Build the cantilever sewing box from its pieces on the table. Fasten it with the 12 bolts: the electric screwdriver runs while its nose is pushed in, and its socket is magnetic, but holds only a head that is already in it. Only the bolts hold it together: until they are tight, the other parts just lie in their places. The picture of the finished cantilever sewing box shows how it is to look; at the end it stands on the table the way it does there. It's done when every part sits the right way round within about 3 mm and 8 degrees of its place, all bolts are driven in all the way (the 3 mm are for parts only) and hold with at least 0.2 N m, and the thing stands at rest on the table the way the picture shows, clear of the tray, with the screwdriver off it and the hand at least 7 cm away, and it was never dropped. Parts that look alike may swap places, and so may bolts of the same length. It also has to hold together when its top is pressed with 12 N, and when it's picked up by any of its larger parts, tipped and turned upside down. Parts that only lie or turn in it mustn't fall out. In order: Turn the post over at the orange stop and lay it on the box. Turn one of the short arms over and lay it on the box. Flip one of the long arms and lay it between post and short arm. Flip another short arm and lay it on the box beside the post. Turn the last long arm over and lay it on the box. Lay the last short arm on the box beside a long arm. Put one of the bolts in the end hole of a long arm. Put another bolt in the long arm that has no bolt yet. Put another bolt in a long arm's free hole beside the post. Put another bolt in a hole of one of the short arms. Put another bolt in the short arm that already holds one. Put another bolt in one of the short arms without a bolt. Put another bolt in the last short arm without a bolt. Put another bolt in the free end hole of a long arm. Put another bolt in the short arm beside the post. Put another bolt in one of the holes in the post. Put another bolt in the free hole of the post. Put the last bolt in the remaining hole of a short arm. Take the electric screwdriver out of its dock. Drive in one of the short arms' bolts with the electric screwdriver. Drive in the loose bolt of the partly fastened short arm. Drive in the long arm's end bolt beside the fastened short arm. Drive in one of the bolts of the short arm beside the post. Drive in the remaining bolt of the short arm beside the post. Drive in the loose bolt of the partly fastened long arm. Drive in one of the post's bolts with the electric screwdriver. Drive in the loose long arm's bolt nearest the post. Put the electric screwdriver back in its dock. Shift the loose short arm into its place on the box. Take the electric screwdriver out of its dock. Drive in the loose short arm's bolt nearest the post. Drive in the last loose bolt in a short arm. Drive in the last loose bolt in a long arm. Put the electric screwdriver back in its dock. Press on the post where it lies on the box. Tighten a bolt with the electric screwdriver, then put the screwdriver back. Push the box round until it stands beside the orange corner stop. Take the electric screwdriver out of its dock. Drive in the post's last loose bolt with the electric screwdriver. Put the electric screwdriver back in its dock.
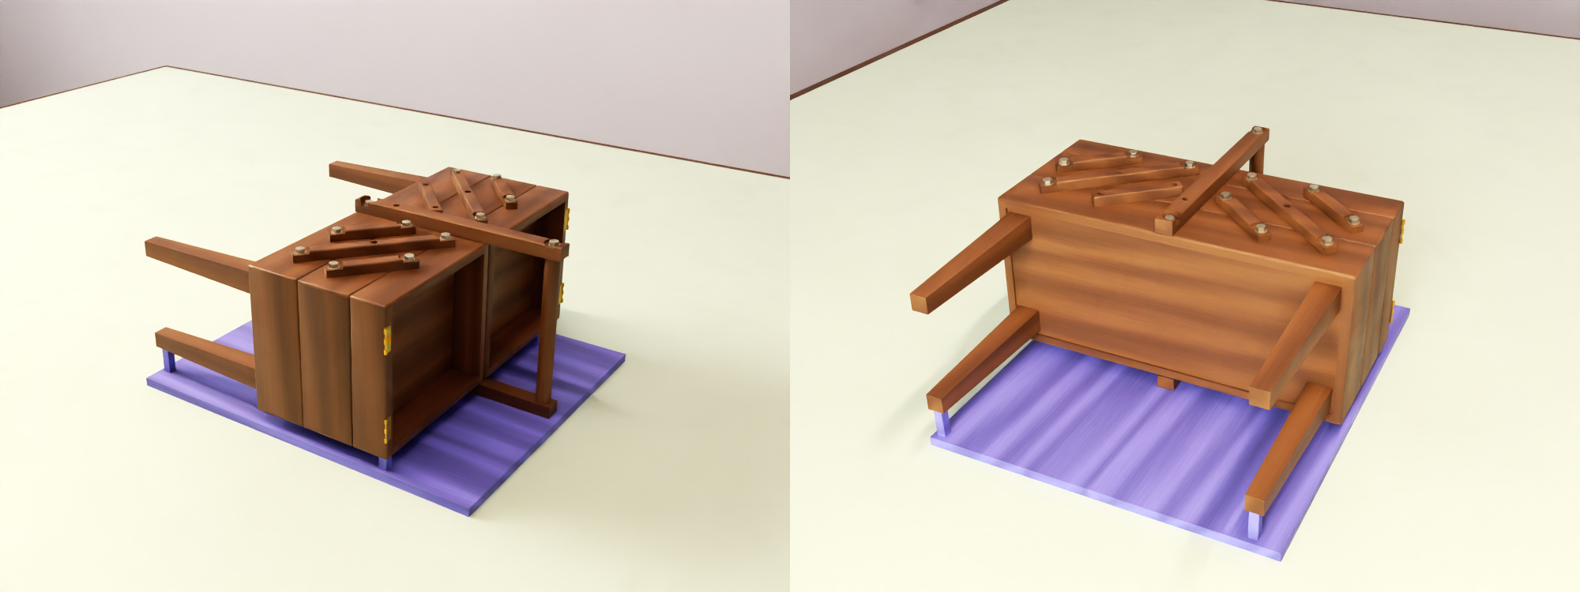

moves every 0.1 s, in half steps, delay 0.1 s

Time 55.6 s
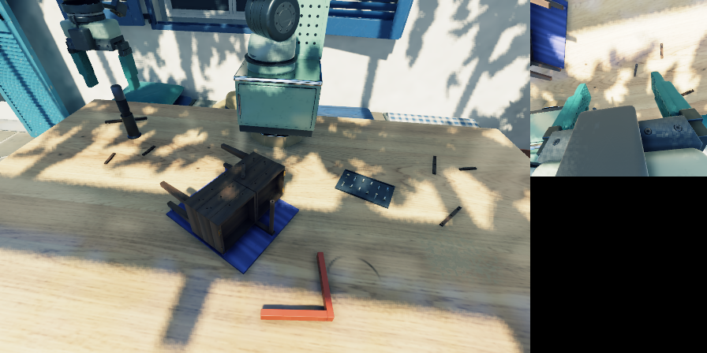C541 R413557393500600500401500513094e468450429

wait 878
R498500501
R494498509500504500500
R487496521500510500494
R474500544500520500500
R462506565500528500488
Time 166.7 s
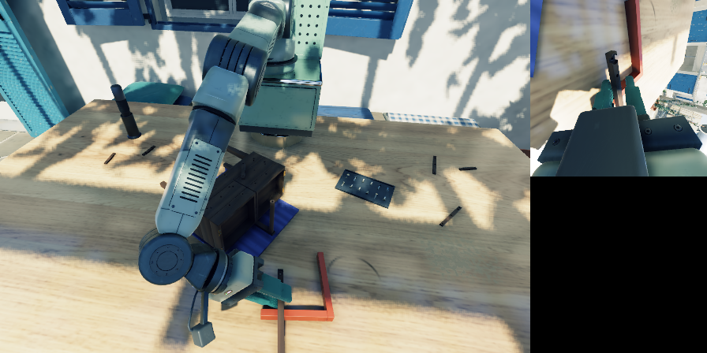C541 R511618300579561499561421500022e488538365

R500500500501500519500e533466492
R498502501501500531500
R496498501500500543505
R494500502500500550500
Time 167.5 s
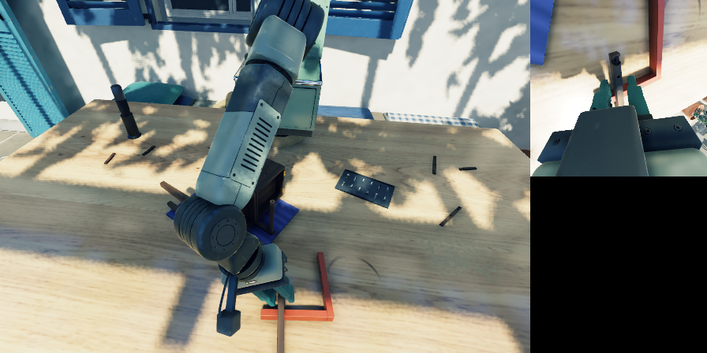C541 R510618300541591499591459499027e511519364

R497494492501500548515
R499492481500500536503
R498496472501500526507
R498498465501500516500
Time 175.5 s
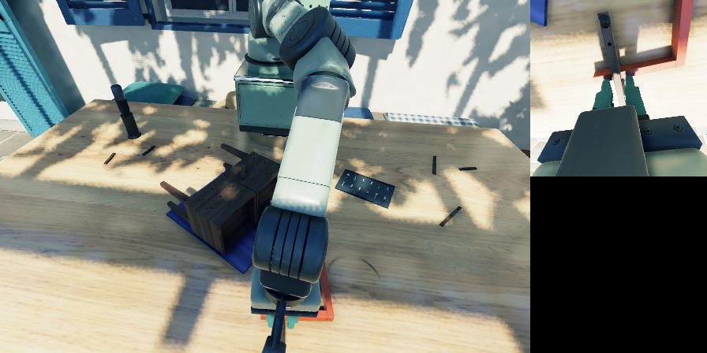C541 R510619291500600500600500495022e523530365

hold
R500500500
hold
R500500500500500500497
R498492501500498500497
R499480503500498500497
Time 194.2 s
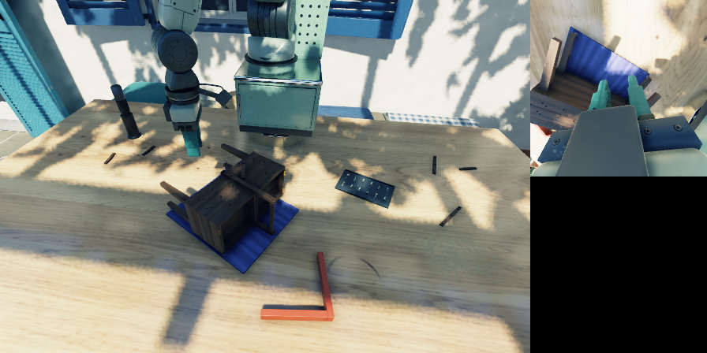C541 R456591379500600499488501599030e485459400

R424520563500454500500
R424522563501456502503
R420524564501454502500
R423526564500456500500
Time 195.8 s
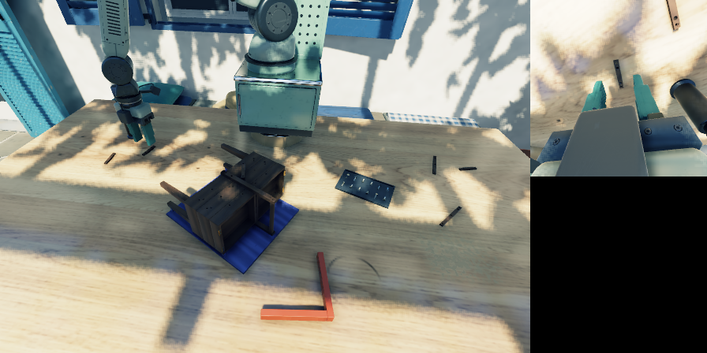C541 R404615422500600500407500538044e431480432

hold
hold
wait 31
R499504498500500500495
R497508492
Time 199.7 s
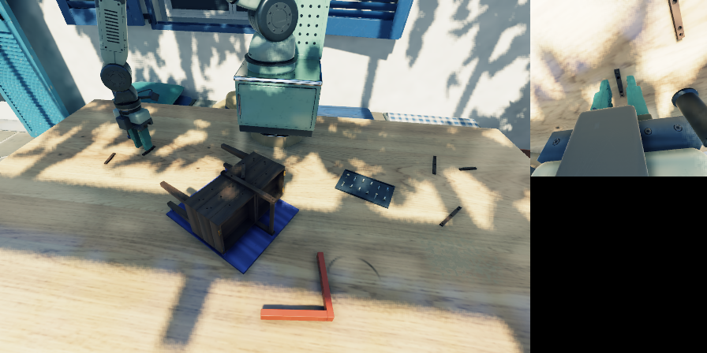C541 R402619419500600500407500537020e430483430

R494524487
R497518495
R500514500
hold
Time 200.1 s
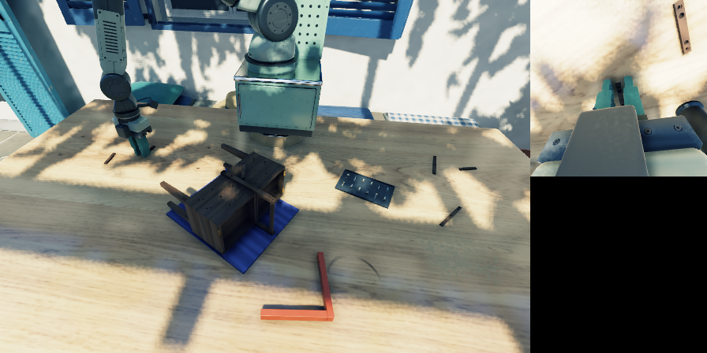C541 R401624417500600500407500538019e428488428

R502502499501500502481
hold
hold
hold
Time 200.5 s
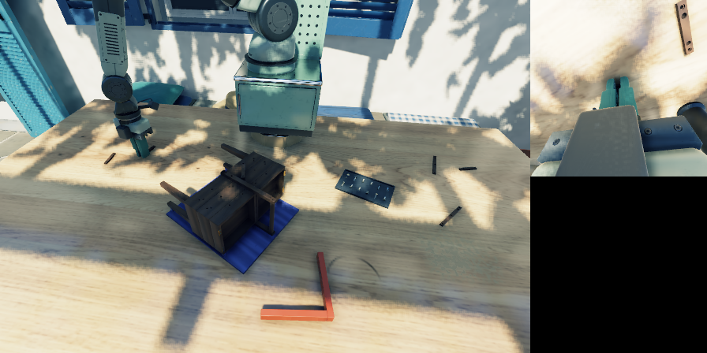C541 R402624417499600500407499538008e428489427

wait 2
R503496498500502500500
R509488492500506500500
R522476475500516500500
R538464460500528500500
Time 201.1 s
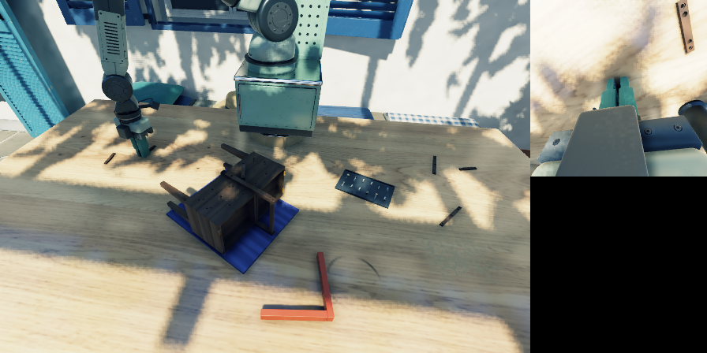C541 R402623416499600500408499539008e429488426

R552456445500536500500
R560452438500542500500
R564454435499544498500
R567454431499548498500
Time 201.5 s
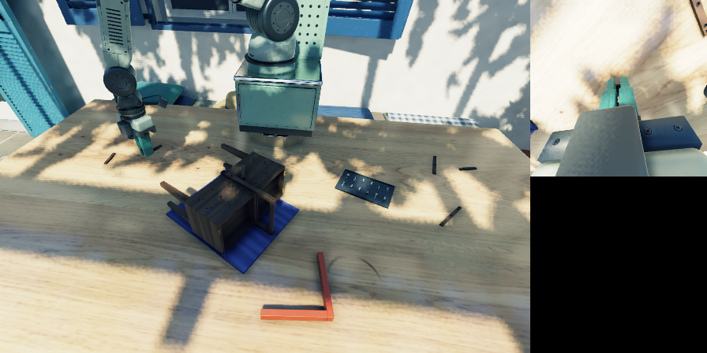C541 R412615406499600500420499560008e438479417

R564456430500548500500
R567456428500548500500
R567458428500546500500
R567460428499546498500e592476447
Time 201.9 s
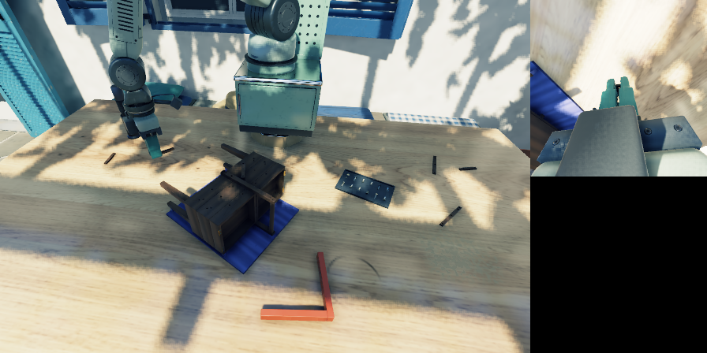C541 R426605391499600500445500584008e454471406

R569460427502548499500
R569460427502548499500
R567464428503548501500
R567466428506548501500
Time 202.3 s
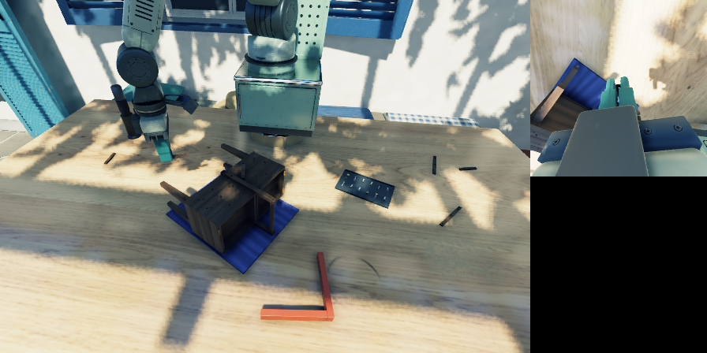C541 R440597377500600500476500597008e475467395

R569468424507550500500
R569472427512550499500
R567476428515550497500
R571480426518552495500
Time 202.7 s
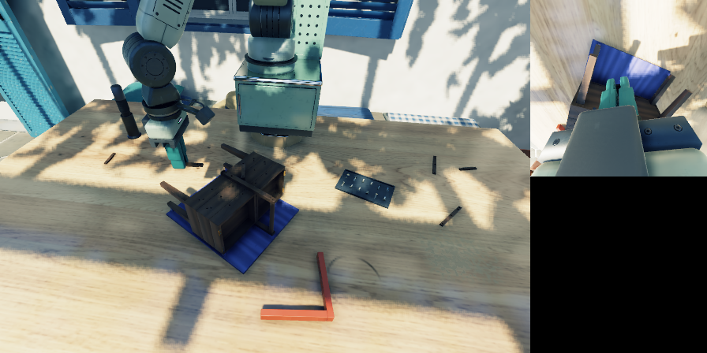C541 R455590362501600505511494599008e495468388

R571484426520552494500
R572488425522552490500
R568494425523550487500
R571498423525552483500
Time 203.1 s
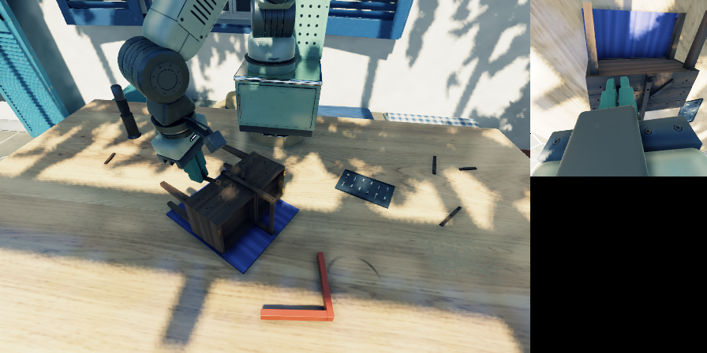C541 R469587347509598518545480587008e507476380

R572504425524552479500
R573510426522552475500
R570518429520550472500
R569526427520550469500
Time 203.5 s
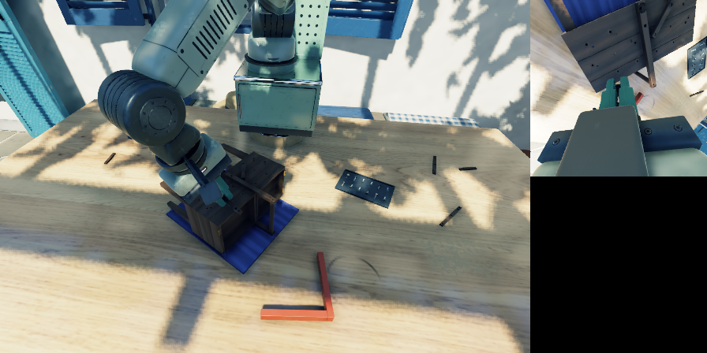C541 R484587331530591528568459561008e506491372

R566534429518548466500
R562540431514548464500
R560548435511546463500
R560558435509546463500
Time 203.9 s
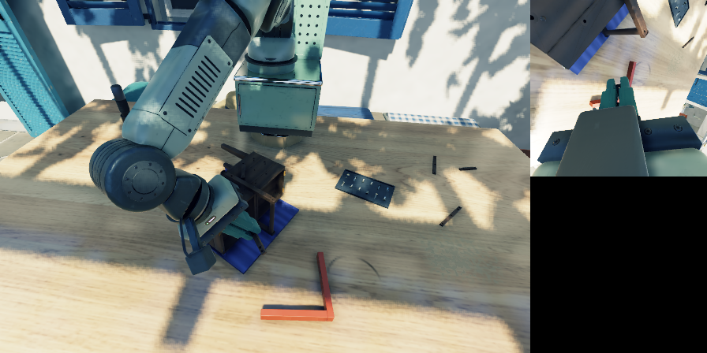C541 R498593317558577525572437530008e497509366

R553564440507542464500
R543564449503536469500
R535562459501530473500
R526556468498524479500
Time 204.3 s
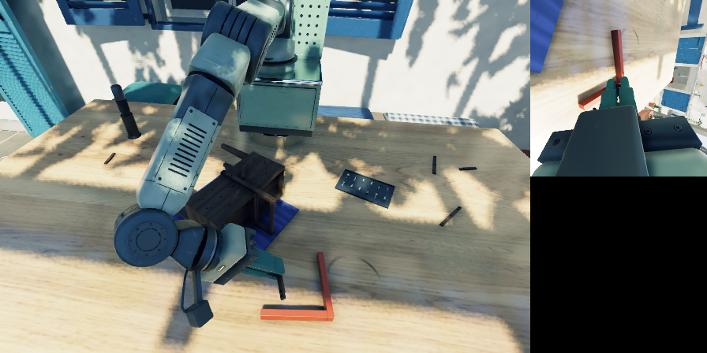C541 R510605305580559510559419506008e489529365

R516546477498516487500
R509530484499510491500
R504518492
R501508497
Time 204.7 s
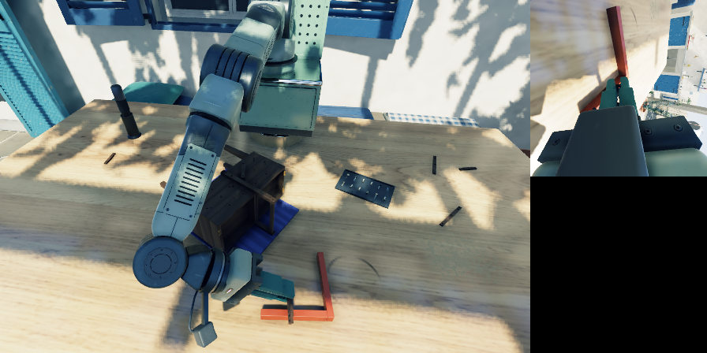C541 R514614300587550500550413500008e486543366

hold
hold
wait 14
R500502500
R500506500
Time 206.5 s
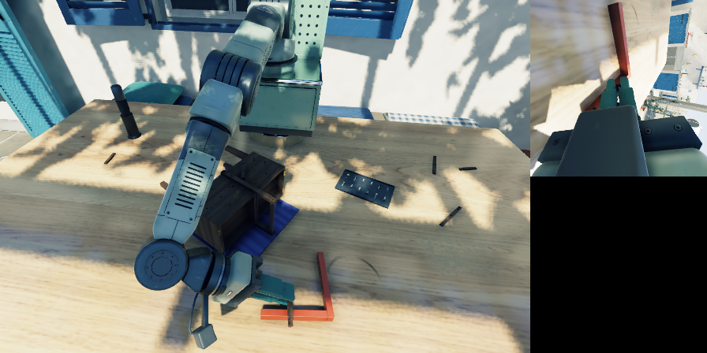C541 R514615300587549499549413500008e486544367

R498510501
R498512501
R498512501
R500508500
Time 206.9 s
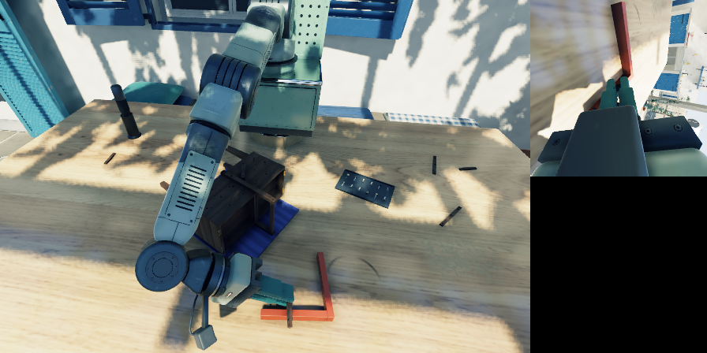C541 R514617300587549499549413500008e485547367

R499506498
R499502498500500500514
hold
R500500500
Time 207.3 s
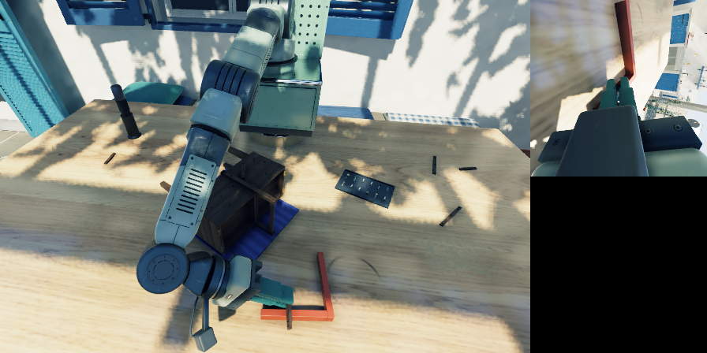C541 R514618300587549499549413500008e485549368

hold
hold
hold
R500500500499500503500
R500500500500500510500
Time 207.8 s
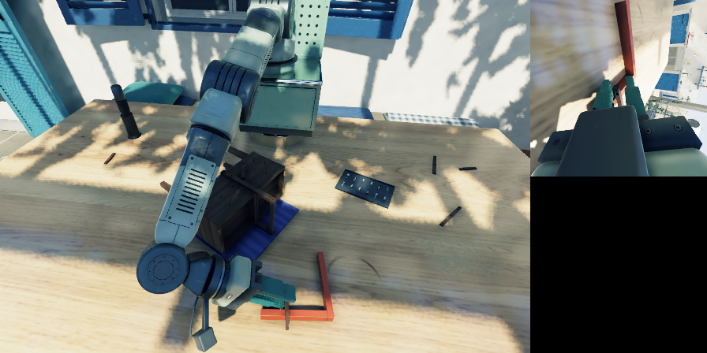C541 R514618300587549499549413500022e485549368

R500500500499500520500
R500500500501500533500
R498502501501500545500
R498502501501500552500
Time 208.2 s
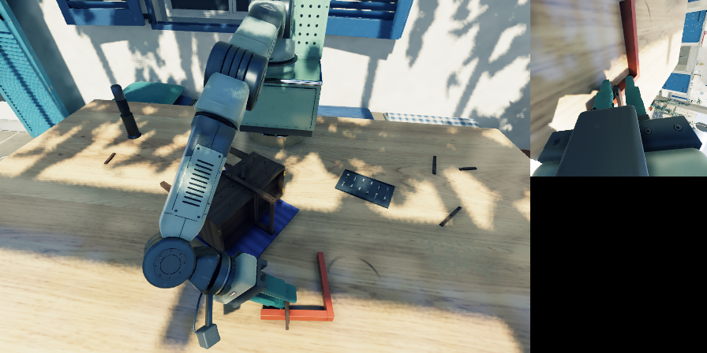C541 R514619300580560499560420500022e490538365

R497502499503500554500e589426493
R497500499501500555500
R497500499501500555500
R498502501501500555500
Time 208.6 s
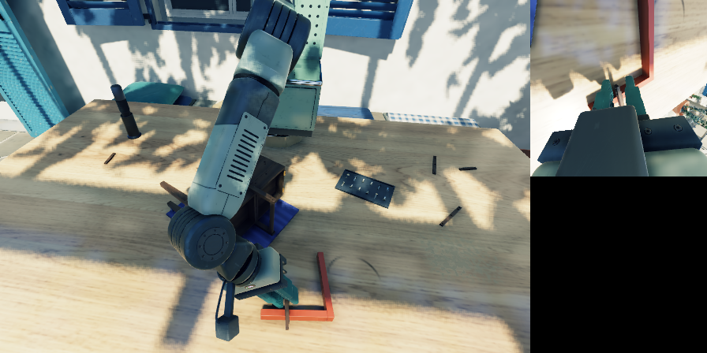C541 R513619300552585499585448499022e506523363

R498502501503500554500
R500502500501500552500
R499502498501500545500
R500504500501500533500
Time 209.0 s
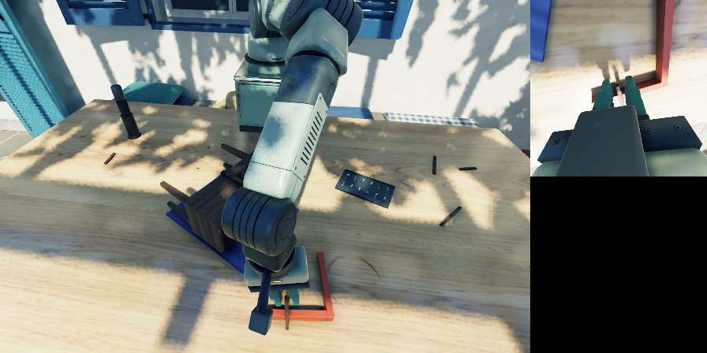C541 R513619300517599499599483499022e525518366

R500502500500500522478
R500500500
hold
hold
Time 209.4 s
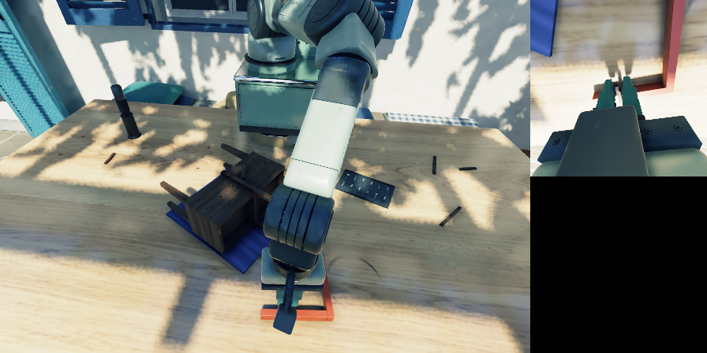C541 R513619300500600499600500498008e533520368

hold
hold
R500500500501500497500
R500500500502500492500
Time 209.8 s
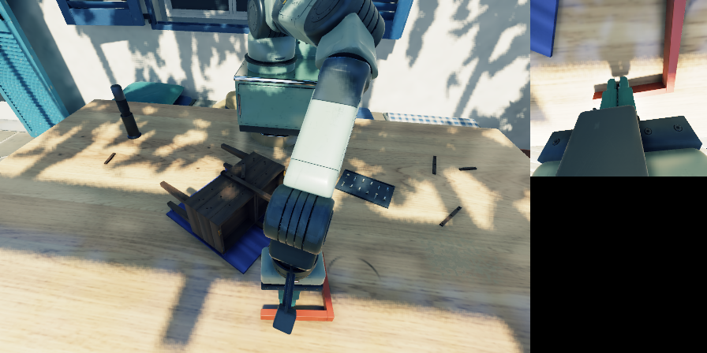C541 R513619300500600500600500498006e533520368

R500500500499500481500
R501498502499500467500
R500498500500500457500
R497498499498500451500
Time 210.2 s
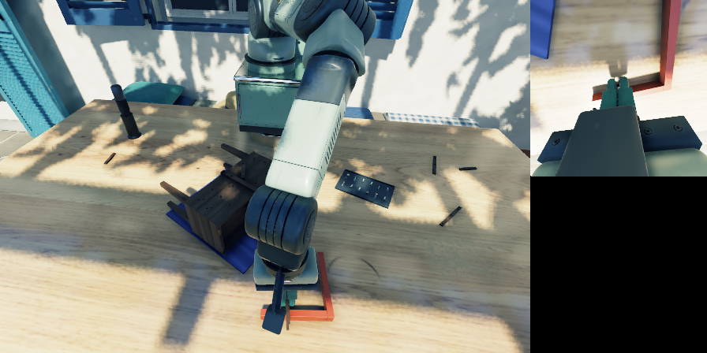C541 R513619300513599500599487498006e527518366

R500498500499500448500
R500498500499500448500e412532492
R498500501500500450500
R498500501498500451500
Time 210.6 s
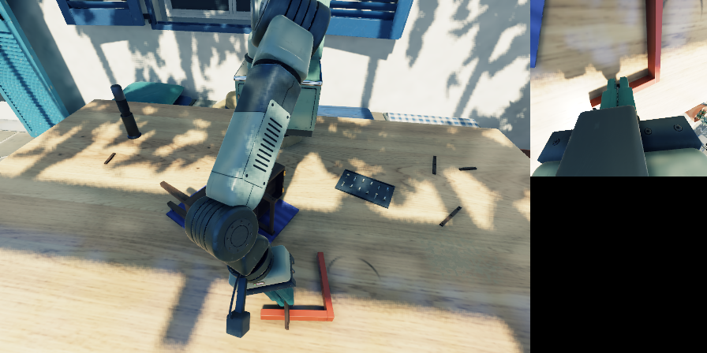C541 R513619300547588499588453499006e509521364

R497500499499500455500
R499500498499500462500
R500500500499500469500
R498500501500500478500
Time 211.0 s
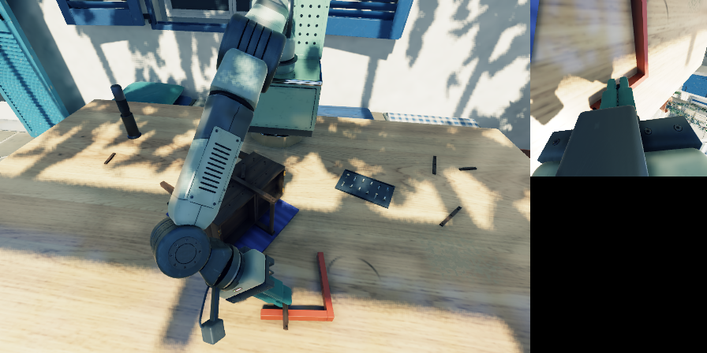C541 R512619300572570499570428499006e494532364

R498500501501500487516
hold
R500500500499500498500
hold
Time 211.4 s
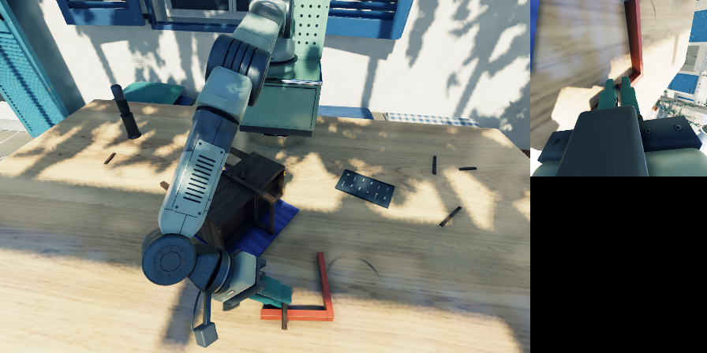C541 R512619300579562499562421499018e489538365

R500500500499500503500
R500500500501500509500
R500500500502500521500
R498502501502500535500
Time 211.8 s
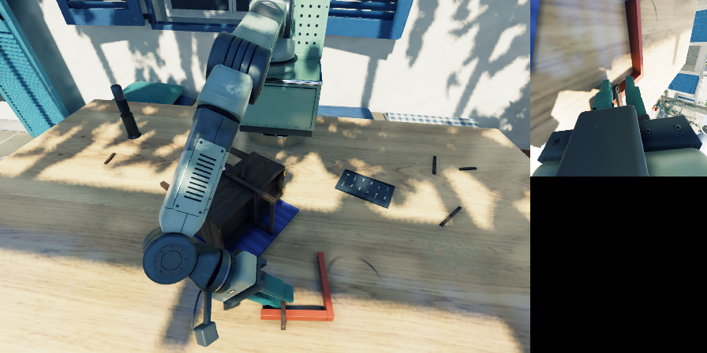C541 R512619300577563499563423499022e490537365

R498498501500500546505
R496498501500500553500
R496496501501500555500
R497494499502500557500
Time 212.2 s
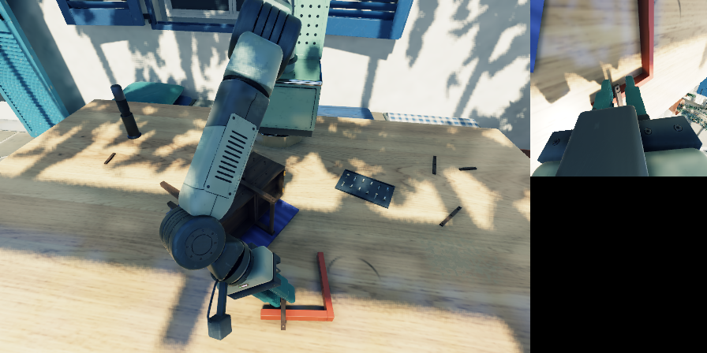C541 R512619300556583499583444499026e503523363

R499492498503500554500e602476511
R499492496501500552500
R499494491500500546503
R499494481501500538500
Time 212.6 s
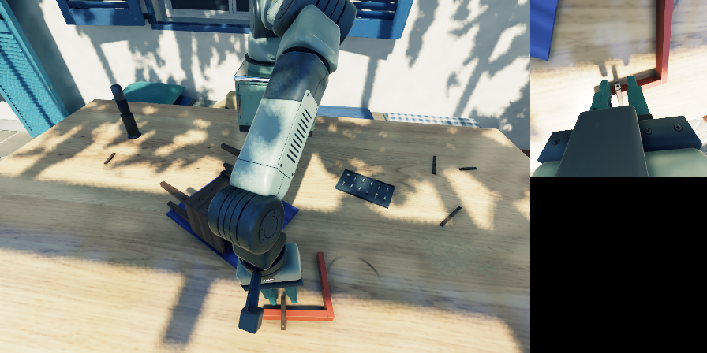C541 R511617300522598500598478498027e522517365

R499496474501500526500
R499498477501500516500
R498500487500500507500
R500500493
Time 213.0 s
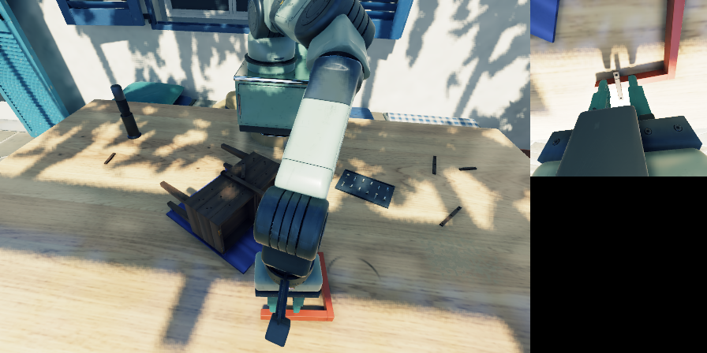C541 R511616296501600500600499498030e529522367

R501500497500500500505
hold
hold
R500500500500500500497
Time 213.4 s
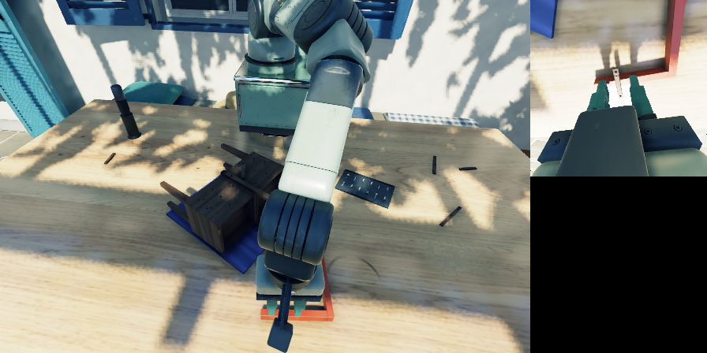C541 R511616295500600500600500498035e529523366

hold
hold
hold
hold
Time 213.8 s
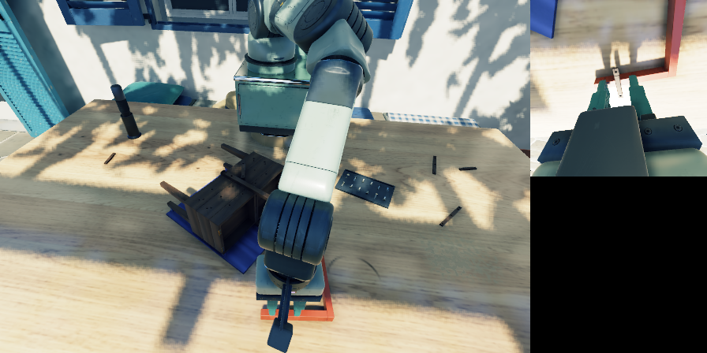C541 R511616295500600500600500498032e529523366

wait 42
R500500500500500500497
R500502500500500500507
R500504500500500500490
R499508498500502500494
R499512498500504500490
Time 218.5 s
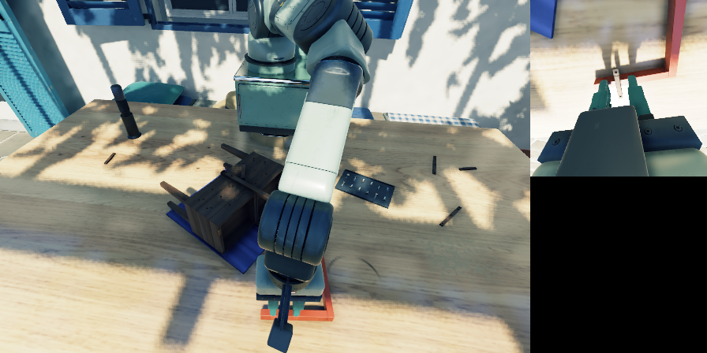C541 R511617295500600500600500498029e529523366

R497512499
R499510498500502500500
hold
R500502500
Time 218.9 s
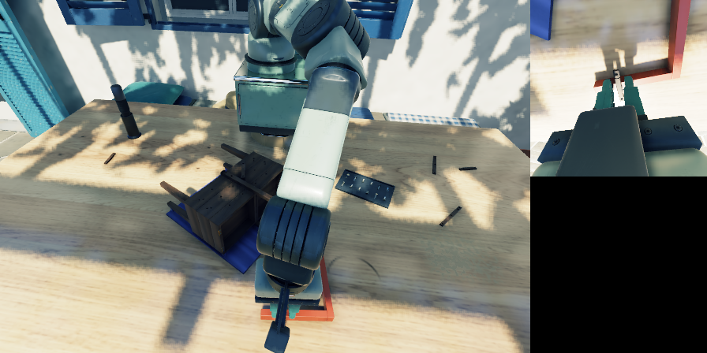C541 R511619294500600500600500496019e528525366

hold
R500502500500500500488
hold
hold
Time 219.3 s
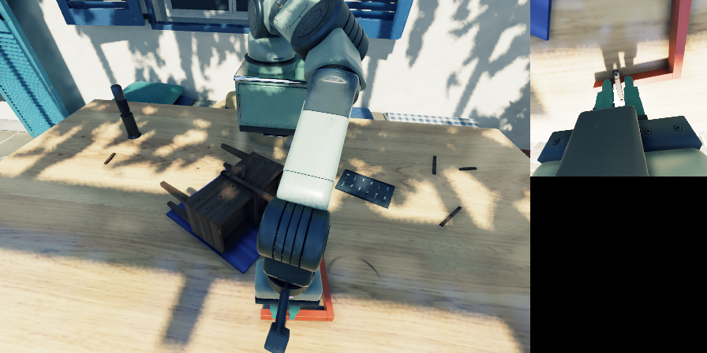C541 R511619294500600500600500496012e528526366

hold
R500500500500500500497
hold
R501492502
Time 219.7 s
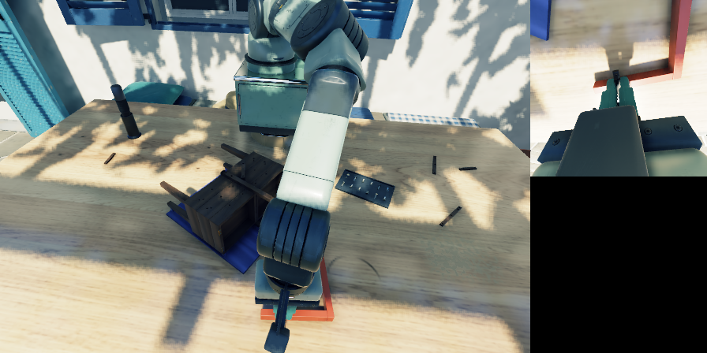C541 R511619294500600500600500496008e528526366

R501480504
R500460510
R497438521
R496424537500498500500
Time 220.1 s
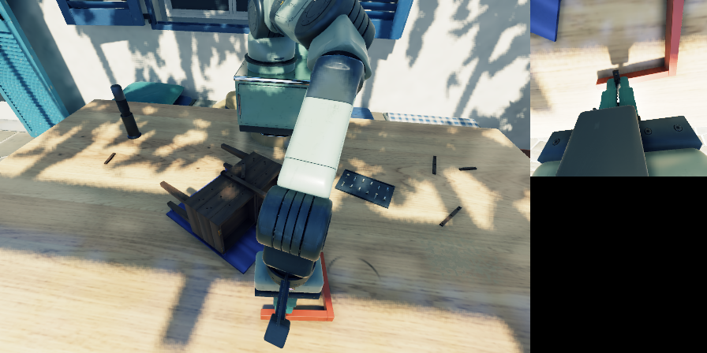C541 R511614296500600500600500496008e529522367

R494418555
R492422570500496500500
R491430583e537402547
R489440592501496502500
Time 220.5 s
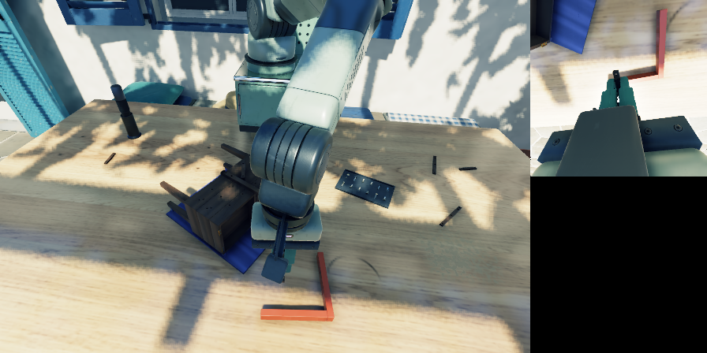C541 R509598308501600499600499498008e536502373

R490450596503496501500
R489458602503496501500
R488470607501496502500
R489480609501494502500
